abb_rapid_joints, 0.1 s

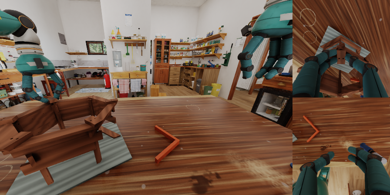R joints 72 77 -45 100 95 -104 132, 447 -338 292, 0 0 -100, -2 -100 0, 34, tips 0 -26 145, 12 25 147, -12 25 147. L joints 79 52 -55 53 -93 97 -20, 581 321 195, -7 -11 -99, 80 -60 1, 18, tips 0 18 146, 12 -18 147, -12 -17 147. Torso joints 484. Base. Head -5 20. Camera 201 -9 321, 93 -9 -34, -9 -100 0
T_ROB_R: MoveAbsJ [72.5,77.0,-45.0,100.3,95.3,-103.6,131.8], vmax, fine, tool0;
T_ROB_R: g_MoveTo 33.9;
T_ROB_R: Set_thumb [0.0,-26.2,145.5];
T_ROB_R: Set_index [11.5,24.9,146.6];
T_ROB_R: Set_middle [-11.5,24.8,146.6];
T_ROB_L: MoveAbsJ [78.9,51.6,-54.9,53.4,-93.0,97.0,-19.8], vmax, fine, tool0;
T_ROB_L: g_MoveTo 17.8;
T_ROB_L: Set_thumb [0.0,17.6,145.9];
T_ROB_L: Set_index [11.5,-17.8,146.5];
T_ROB_L: Set_middle [-11.5,-16.8,147.1];
Set_torso [483.9];
Set_base [0.0,0.0,0.0];
Set_head [-5.4,20.1];

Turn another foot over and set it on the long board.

T_ROB_R: Set_thumb [0.0,-26.5,145.2];
T_ROB_R: Set_index [11.5,24.7,146.5];
T_ROB_R: Set_middle [-11.5,24.2,146.5];
T_ROB_L: MoveAbsJ [78.7,51.7,-55.0,53.4,-93.1,96.8,-19.9], vmax, fine, tool0;
T_ROB_L: g_MoveTo 2.4;
T_ROB_L: Set_thumb [0.0,13.5,144.7];
T_ROB_L: Set_index [11.5,-15.4,145.3];
T_ROB_L: Set_middle [-11.5,-12.6,145.9];
